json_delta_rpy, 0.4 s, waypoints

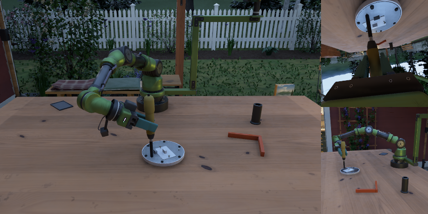R 514 8 147, -22 85 -47, -97 -26 -1, 33. Camera 1311 31 539, -92 1 -38, 1 100 0

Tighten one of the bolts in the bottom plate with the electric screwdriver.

{"arm": {"position": {"x": -0.1, "y": 0.0, "z": -3.0}, "rotation": {"roll": -0.2, "pitch": -0.2, "yaw": 0.0}, "grip": 0.00}}
